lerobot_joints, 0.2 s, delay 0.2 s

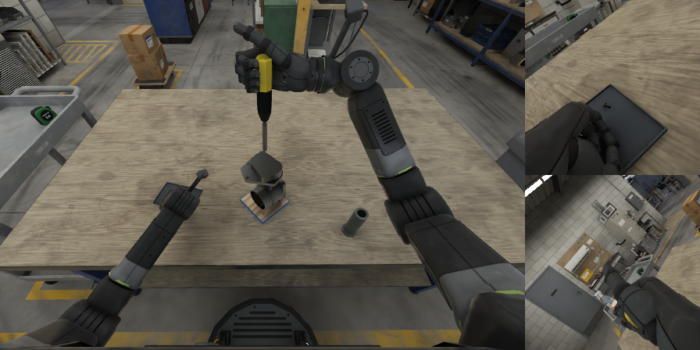R joints 55 17 -29 94 106 -60 48, 449 49 1235, -57 82 0, 82 57 1, 0, tips 66 95 80, 22 47 75, 5 44 75, -11 43 75, -29 45 74. L joints 12 23 -26 100 -12 -87 90, 466 273 758, 19 -10 -98, -50 -87 -1, 0, tips 18 -41 105, 19 -55 107, 6 -45 63, -10 -43 56, -22 -42 51. Torso joints 326. Base. Head 0 50. Camera 78 0 1412, 63 0 -78, 0 -100 0
{"right_j1.pos": 54.6, "right_j2.pos": 17.1, "right_j3.pos": -28.6, "right_j4.pos": 93.6, "right_j5.pos": 106.0, "right_j6.pos": -59.6, "right_j7.pos": 48.5, "right_grip.pos": 0, "right_thumb_x.pos": 65.7, "right_thumb_y.pos": 94.7, "right_thumb_z.pos": 79.5, "right_index_x.pos": 22.4, "right_index_y.pos": 47.2, "right_index_z.pos": 75.0, "right_middle_x.pos": 4.9, "right_middle_y.pos": 44.0, "right_middle_z.pos": 75.0, "right_ring_x.pos": -11.3, "right_ring_y.pos": 42.9, "right_ring_z.pos": 74.7, "right_little_x.pos": -28.7, "right_little_y.pos": 45.1, "right_little_z.pos": 74.5, "left_j1.pos": 12.4, "left_j2.pos": 22.9, "left_j3.pos": -25.9, "left_j4.pos": 100.2, "left_j5.pos": -11.8, "left_j6.pos": -86.6, "left_j7.pos": 90.1, "left_grip.pos": 0, "left_thumb_x.pos": 18.0, "left_thumb_y.pos": -40.6, "left_thumb_z.pos": 105.1, "left_index_x.pos": 19.0, "left_index_y.pos": -54.7, "left_index_z.pos": 107.1, "left_middle_x.pos": 6.4, "left_middle_y.pos": -44.7, "left_middle_z.pos": 63.0, "left_ring_x.pos": -10.2, "left_ring_y.pos": -42.8, "left_ring_z.pos": 56.4, "left_little_x.pos": -21.6, "left_little_y.pos": -41.9, "left_little_z.pos": 51.1, "t1.pos": 326.3, "forward.pos": 0.0, "left.pos": 0.0, "turn_left.pos": 0.0, "pan.pos": 0.0, "tilt.pos": 49.9}

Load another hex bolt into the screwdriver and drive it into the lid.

{"right_j1.pos": 54.9, "right_j2.pos": 17.2, "right_j3.pos": -28.8, "right_j4.pos": 93.6, "right_j5.pos": 105.9, "right_j6.pos": -59.8, "right_j7.pos": 48.5, "right_grip.pos": 0, "right_thumb_x.pos": 64.6, "right_thumb_y.pos": 95.6, "right_thumb_z.pos": 79.0, "right_index_x.pos": 22.7, "right_index_y.pos": 47.1, "right_index_z.pos": 71.0, "right_middle_x.pos": 4.9, "right_middle_y.pos": 44.0, "right_middle_z.pos": 71.1, "right_ring_x.pos": -11.4, "right_ring_y.pos": 43.7, "right_ring_z.pos": 71.4, "right_little_x.pos": -28.7, "right_little_y.pos": 44.7, "right_little_z.pos": 72.8, "left_j1.pos": 12.4, "left_j2.pos": 22.8, "left_j3.pos": -25.9, "left_j4.pos": 100.1, "left_j5.pos": -11.8, "left_j6.pos": -86.5, "left_j7.pos": 90.1, "left_grip.pos": 0, "left_thumb_x.pos": 19.0, "left_thumb_y.pos": -43.7, "left_thumb_z.pos": 104.1, "left_index_x.pos": 19.9, "left_index_y.pos": -50.6, "left_index_z.pos": 104.9, "left_middle_x.pos": 6.3, "left_middle_y.pos": -44.7, "left_middle_z.pos": 62.8, "left_ring_x.pos": -10.5, "left_ring_y.pos": -42.4, "left_ring_z.pos": 56.6, "left_little_x.pos": -21.2, "left_little_y.pos": -41.9, "left_little_z.pos": 50.9, "t1.pos": 326.2, "forward.pos": 0.0, "left.pos": 0.1, "turn_left.pos": 0.0, "pan.pos": 0.0, "tilt.pos": 49.9}
